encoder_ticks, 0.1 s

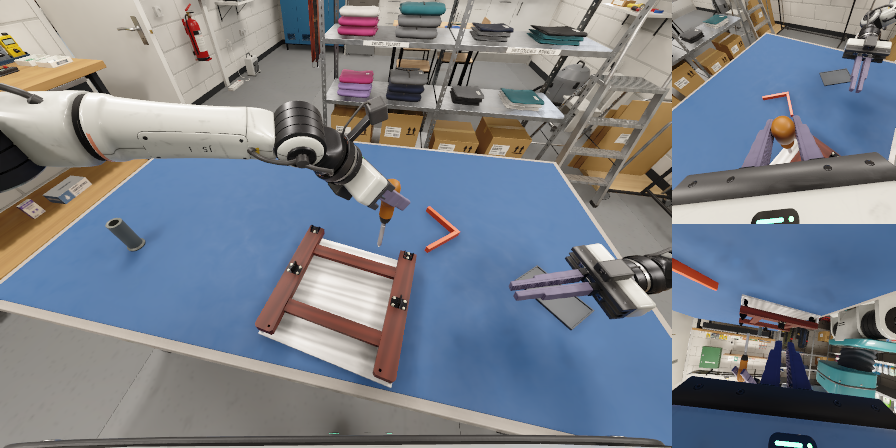R joints 63 75 -102 64 -11 90 50, 367 -371 143, 0 95 -32, -100 0 0, 10. L joints 97 20 -100 100 -103 38 -154, 511 -123 266, 33 -64 -69, -89 -46 0, 35. Torso joints 389. Base. Camera 148 -1 595, 66 0 -75, -1 -100 0
2766,2901,885,2771,1919,3070,2622,10,3156,2278,907,3181,877,2475,294,35,389,0,0,2048

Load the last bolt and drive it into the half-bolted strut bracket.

2767,2902,886,2770,1918,3074,2623,10,3154,2342,901,3190,867,2477,298,0,389,0,0,2048
